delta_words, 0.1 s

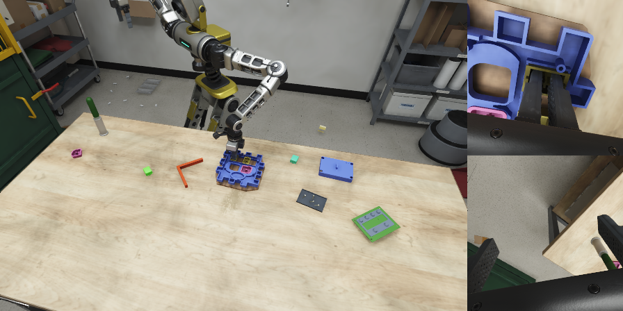R -562 517 1493, 0 100 0, 62 0 -79, 110. L 1 947 934, 0 100 -1, 30 1 96, 9. Base. Camera 983, 0 71 71, 100 0 0

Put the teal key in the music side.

R right 0 L down 4 close 9 B500500500
